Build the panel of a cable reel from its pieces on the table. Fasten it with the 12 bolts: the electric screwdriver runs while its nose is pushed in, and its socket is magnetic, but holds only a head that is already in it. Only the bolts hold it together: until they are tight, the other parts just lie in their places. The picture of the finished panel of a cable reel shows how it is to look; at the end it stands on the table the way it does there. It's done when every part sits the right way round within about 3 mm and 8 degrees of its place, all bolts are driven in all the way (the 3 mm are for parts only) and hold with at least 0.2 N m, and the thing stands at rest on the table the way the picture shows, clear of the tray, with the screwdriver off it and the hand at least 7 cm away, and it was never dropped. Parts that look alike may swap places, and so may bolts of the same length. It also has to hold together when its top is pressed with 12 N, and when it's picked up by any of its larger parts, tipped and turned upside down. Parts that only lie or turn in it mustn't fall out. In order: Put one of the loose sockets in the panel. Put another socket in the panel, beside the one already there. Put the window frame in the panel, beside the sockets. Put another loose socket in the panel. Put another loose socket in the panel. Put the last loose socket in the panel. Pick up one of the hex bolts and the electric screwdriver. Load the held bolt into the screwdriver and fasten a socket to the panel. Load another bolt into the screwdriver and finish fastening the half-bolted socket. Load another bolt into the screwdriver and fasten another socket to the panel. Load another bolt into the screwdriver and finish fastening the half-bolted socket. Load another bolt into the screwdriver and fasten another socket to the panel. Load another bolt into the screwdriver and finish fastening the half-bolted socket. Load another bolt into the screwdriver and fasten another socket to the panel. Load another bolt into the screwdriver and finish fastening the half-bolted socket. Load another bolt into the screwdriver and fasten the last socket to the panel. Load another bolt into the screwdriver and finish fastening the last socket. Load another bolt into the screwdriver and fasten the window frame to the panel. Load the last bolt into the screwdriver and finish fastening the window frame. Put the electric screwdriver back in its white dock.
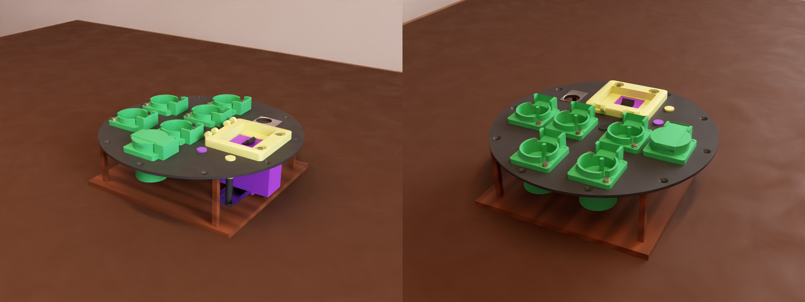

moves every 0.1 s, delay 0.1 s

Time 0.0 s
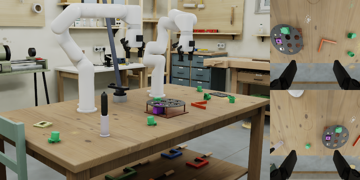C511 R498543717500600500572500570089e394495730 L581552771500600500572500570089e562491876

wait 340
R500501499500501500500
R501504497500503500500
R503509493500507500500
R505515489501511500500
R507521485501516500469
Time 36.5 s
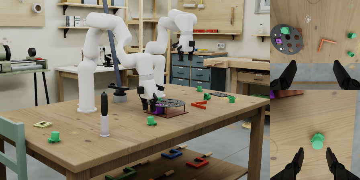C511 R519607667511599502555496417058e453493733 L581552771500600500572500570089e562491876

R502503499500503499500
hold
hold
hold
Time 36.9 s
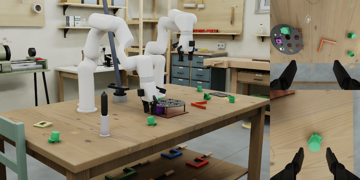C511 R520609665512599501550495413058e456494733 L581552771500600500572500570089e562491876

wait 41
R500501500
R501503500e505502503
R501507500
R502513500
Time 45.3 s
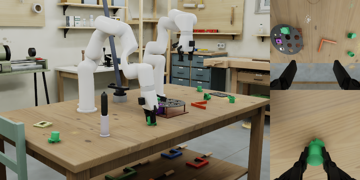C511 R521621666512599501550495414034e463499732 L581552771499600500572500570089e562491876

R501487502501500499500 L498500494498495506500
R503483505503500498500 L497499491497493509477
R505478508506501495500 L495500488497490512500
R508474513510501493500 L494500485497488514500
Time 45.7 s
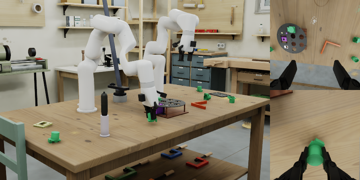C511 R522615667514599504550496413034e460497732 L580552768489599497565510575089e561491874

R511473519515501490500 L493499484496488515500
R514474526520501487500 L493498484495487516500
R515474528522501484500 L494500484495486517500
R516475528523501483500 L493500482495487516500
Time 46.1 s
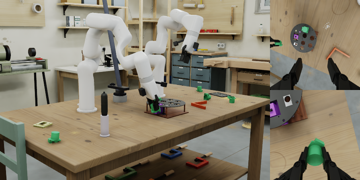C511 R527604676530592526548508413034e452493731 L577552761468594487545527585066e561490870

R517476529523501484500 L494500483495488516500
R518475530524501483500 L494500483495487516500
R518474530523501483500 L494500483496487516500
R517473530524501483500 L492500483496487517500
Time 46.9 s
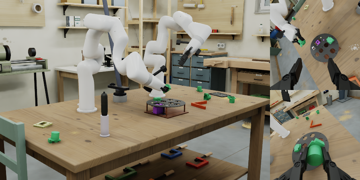C511 R542582701564535569557538427034e451494726 L571551746439568459493547588066e564490866

R516474527524502483500 L495499484495487516500
R516474529524502483500 L495499484495487515500
R517474529523501483500 L495499487496489513500
R516475527522501484500 L495499489497491511500
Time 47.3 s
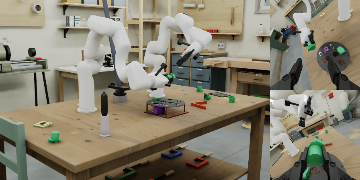C511 R549570713569494572566545440034e456497723 L570550739435550444466547581066e567491867

R513479523520501486500 L498499492498494507500
R509483519517501489500 L498500495499496505500
R506489512512501492500 L500499497
R504493508508501494500
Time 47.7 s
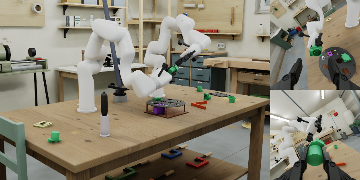C511 R554561722566464566574546451034e462501721 L569550736435542437455545577066e569492867

hold
hold
hold
R500500500
hold
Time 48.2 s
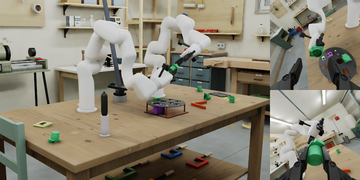C511 R555560724565458564576545453034e464502720 L569550735435542437455545577066e569492867

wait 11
L498502499499500500500
L495505496
L491508493
L489509490500500501500
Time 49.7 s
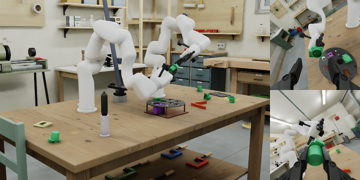C511 R555560724565458564576545453034e464502720 L567551735435542437455545577066e570492867

L488510489
L490508491
L492505492
L494504493
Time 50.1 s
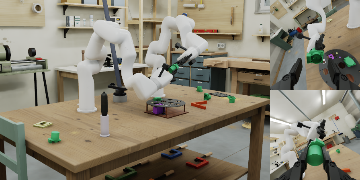C511 R555560724565458564576545453034e464502720 L563555731434541437455545577066e569492862

L495503495
L498503497
L498501498
hold
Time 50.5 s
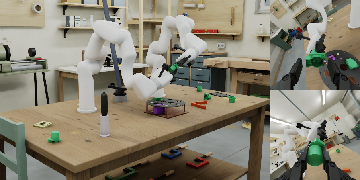C511 R555560724565458564576545453034e464502720 L561556728434541437454545577066e569491859

hold
L500500500500500500460
L500500500500500500460
L500500500500500500460
L500500500500499500460
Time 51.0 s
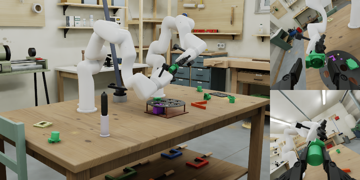C511 R555560724565458564576545453034e464502720 L560556728434541437454545577063e569491859

L500500500500500500460
L500500500500500500490
L500500500500500500490
L500500500500500500490
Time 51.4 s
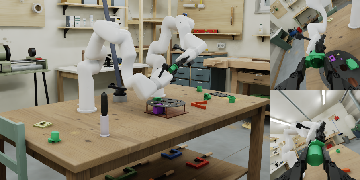C511 R555560724565458564576545453034e464502720 L560556728434541437454545577046e569491859

hold
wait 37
R500500500500500500517
hold
hold
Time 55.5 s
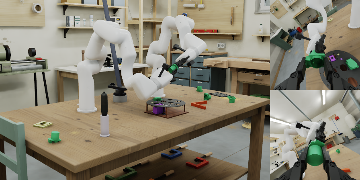C511 R555560724565458564576545453034e464502720 L560556728434541437454545577046e569491859

hold
R500500500
hold
hold
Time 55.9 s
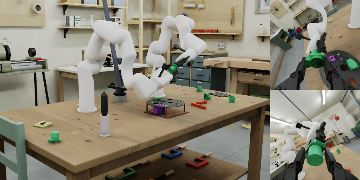C511 R555560724565458564576545453051e464502720 L560556728434541437454545577046e569491859

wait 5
R498501498
R496502497
R494504493 L501499501
R492506491 L503498503
R488508487 L504496505500501499500
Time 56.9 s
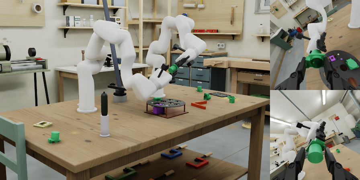C511 R553561722565458564576545453051e464502719 L560556728435541437454545577046e569491859

R485508486501501501500 L503492506500502497500
R482508482501502503500 L501488506501505495500
R479507480502503506500 L498486506503508492500
R475505477503506509500e486490502 L495486505505510488500
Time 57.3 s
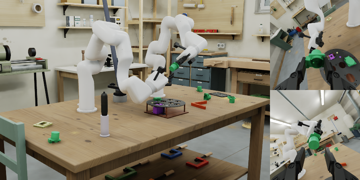C511 R547565716567459562574548452051e463503716 L562553731434544439459547578046e568491862

R472503477504508511500 L492488504505512485500
R470503473505510513506 L489492504506514483500
R468503470506510515500 L488497504506515482500
R467503471506510516500 L488503504506515482500
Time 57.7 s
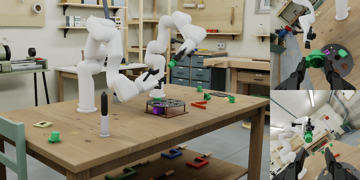C511 R535566705580467551559561448051e454497718 L559548733436562454483547587046e562489859

R466503469505511516500 L489507504506515482500
R467505470505511516500 L488510504506514483500
R466505470506511516500 L489514504506514483500
R466506471506511516500 L489518503506514482500
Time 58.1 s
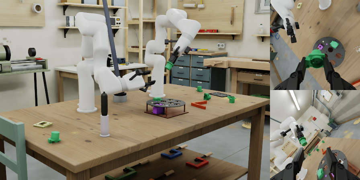C511 R520568692592484535534577446058e439490724 L554551734447581473514540591046e554488853

R466507470505511516500 L488522503506515482500
R467508470505510517500 L489526503506514482500
R467508470506510517500 L490529502505514482500
R465510470506511517500 L489533502505514482500
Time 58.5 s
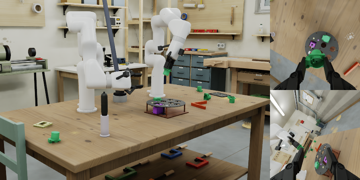C511 R506571680598504519506587450057e425487733 L549560736467594490542525587046e546488846

R466511472505511516500 L489536503506514483500
R466510470505511516500 L491540503506513484500
R467509470506511516500 L492542501504512485500e471508484
R466509469506511517500 L494542501503510487500
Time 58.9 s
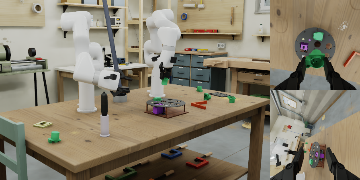C511 R490576667597526504478589460057e417487741 L544576737490599502563504577046e535490839

R467510471505511517500 L495537501502507491500
R468511471505511517500 L498531501501504494500
R468513472506511516500 L499524501501502497500
R466513471506511516500 L500515500500501499500
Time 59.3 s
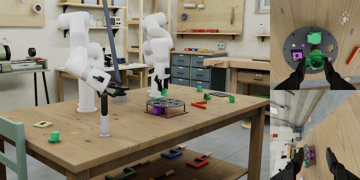C511 R476580655587548492451583473057e415487744 L542592738506600507571491569046e526493833

R466513472506511517500 L501509501
R466512471506511517500 L501505500
R466513473506510516500
R464514471506511517500
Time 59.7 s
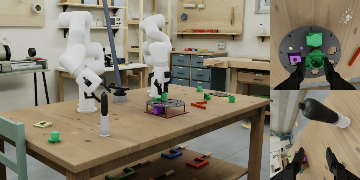C511 R461585642571568484430571491057e418487741 L543597738507600507572491569046e524494831

R465514472506511516500
R464514470506511517500
R465514471506511516500
R466514470505511517500
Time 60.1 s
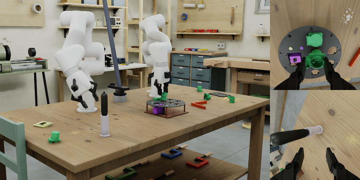C511 R445591630550585481415552509057e423488732 L543597738507600507572491569046e524494831

R465515471506511517500
R466515471506510516500
R465518472506511516500
R465519474505511516500
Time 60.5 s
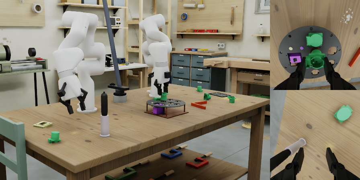C511 R430597617525595483408529527057e430491719 L542597738507600507572491569046e524494831

R466519474505510516500e524520466
R469517476505509515500
R473515479505508513500
R478511483503507510500
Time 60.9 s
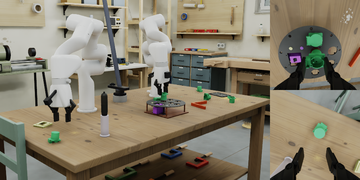C511 R415605606501599490410505543057e439499704 L543597738507600507572491569046e524494831

R485509489502505507500
R492504494
R497501497
R499501499500500501500
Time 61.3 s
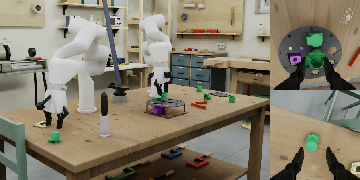C511 R408609601490599494413494549057e442505697 L542597738507600507572491569046e524494831

hold
hold
R500499500
hold
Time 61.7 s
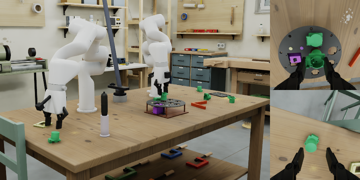C511 R408609600489599494413493549057e443506697 L543597738507600507572491569046e524494831

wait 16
L500501500
L499503500
L499504500
L500504500
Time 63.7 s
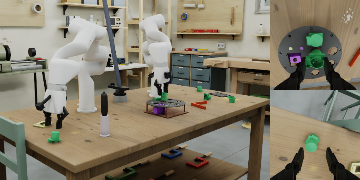C511 R408609600489599494413494549057e443506697 L542598738507600507572491569046e524495831

L501504500500499501500
L500505500
L500504499500500500500
L499502499e494503498
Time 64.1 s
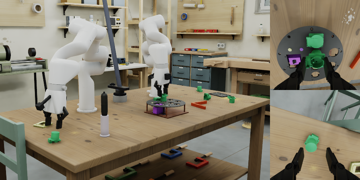C511 R408609600489599494413494549057e443506697 L542599738506600507571491569046e523495830

L499501499
L498501498
hold
L499500499499500501500
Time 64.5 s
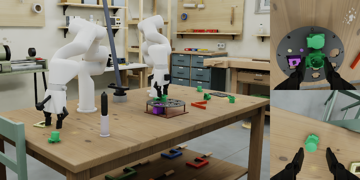C511 R408609600489599494413494549057e443506697 L542600737506600508571490569046e522496829

L500501499497500502500
L500502500497500503500
L500502500497500503500
L500502501497500503500
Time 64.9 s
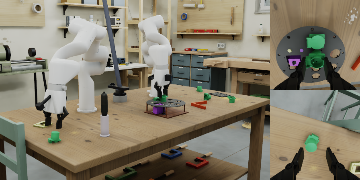C511 R408609600489599494413494549057e443506697 L542601738504600506571493570046e523495830

L501503501496501503500
L501503501497501503500
L501503501498500502500
L500504500
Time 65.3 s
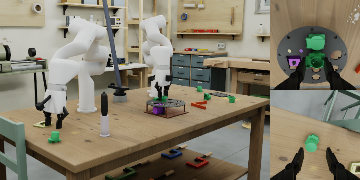C511 R408609600489599494413494549057e443506697 L543602738500600501572499569046e525494831

L500505500
L500505500
L501505500
L501505500
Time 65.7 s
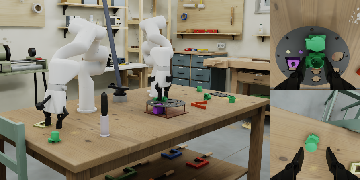C511 R408609600489599494413494549057e443506697 L543604738499600500572500570046e525494831

L501505500
L500505500
L500505499
L500504499
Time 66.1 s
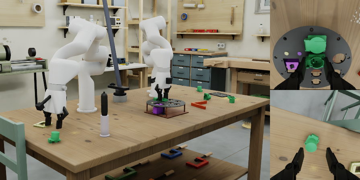C511 R408609600489599494413494549057e443506697 L543606738499600501572500570046e524495830

L500503499
hold
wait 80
L500501500500500500514
R501502499 L500501500500500500506
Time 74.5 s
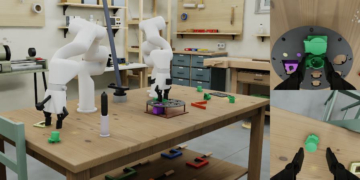C511 R408609600489599494413494549057e443506697 L543608738499600501572500570046e524496829

R504506498500500499500
R505512498
R504517497
R502519498499501500500
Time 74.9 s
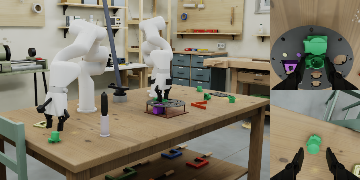C511 R409612600490599494413494549057e443507696 L543608738499600501572500570052e524496829

R502520499
R500515500
R500511500
R501505499 L500497500
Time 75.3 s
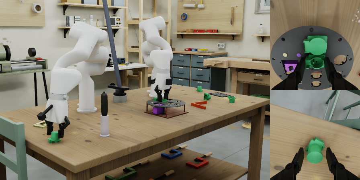C511 R410620599490599493414495550057e444510692 L543608738499600501572500570052e524496829

R500503500500500500460 L500494500
R499501500500500500460 L501488500
R499500500500500500460 L500484501
L500480500
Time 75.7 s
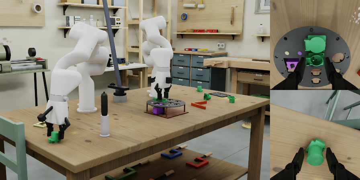C511 R410621599490599493414495550057e444511692 L543604738499600501572500570052e525495830

L499481500
L500483500e503497507
L501487500
R500500500500500500460 L499493500
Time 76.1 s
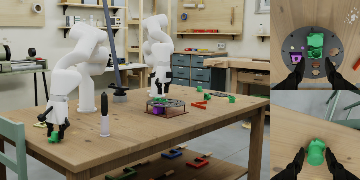C511 R410621599490599493414495550050e444511692 L543597738499600501572500570052e528492834

R500500500500500500460
R500500500500500500463
hold
hold
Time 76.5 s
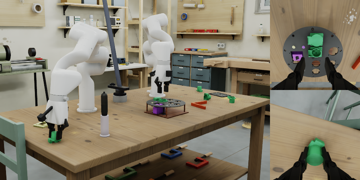C511 R410621599490599493414495550035e444511692 L543595738499600501572500570052e528492835

hold
hold
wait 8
R500497500 L500498500500499501500
R500494500 L499497499499498503500
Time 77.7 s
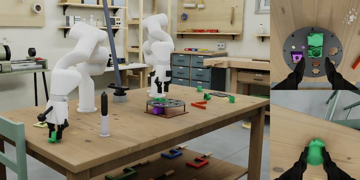C511 R410621599490599493414495550034e444511692 L543595738499600501572500570052e528492835

R501488502500499499500 L497495498498495506500
R503485505499499498500 L496494497498493508514
R508482508498497495500 L496491496497491511500
R514481513498494492500 L496489495496489514500
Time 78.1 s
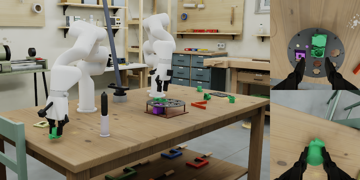C511 R411616600492599492413497549034e443508694 L541593737490599498566508575053e530491836

R521482520496492488500 L495488495496487516500
R527486526494490484500 L494487495496487516500
R530490531493488482500 L495486494495487516500
R532490532493487481500 L495486495495487516500
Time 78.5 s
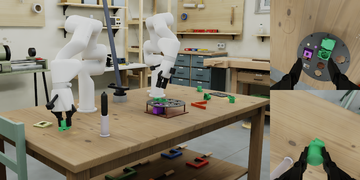C511 R421609610513598485408517536034e437498705 L539588735469594488546526585066e536490838

R534490534493487481500 L494487496496488516500
R535490535493487480500 L493486495496488516500
R535489535493487480500 L494485495496487517500
R533490534494487481500 L495486494496487516500
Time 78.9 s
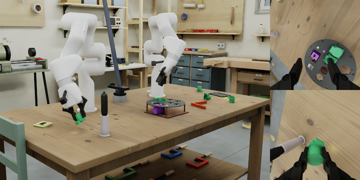C511 R436605624542588480412545515034e428491718 L537582733451584475522539589066e541489842

R533489536493486481500 L495485493495487516500
R533489537493486480500 L495486495495487516500
R533489536493487480500 L496485495495486516500
R531489534494487480500 L495486495496487516500
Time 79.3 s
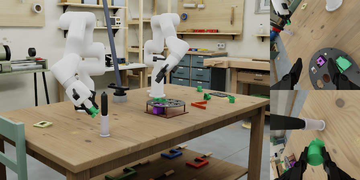C511 R450600640568571483427568492034e424488728 L535575730439568459494547588066e546488846

R531488535494486480500 L494486494496488516500
R531487535493487480500 L495487495496488515500
R531487536493487480500 L495488496496489513500
R530488535494487481500 L496491496497491510500
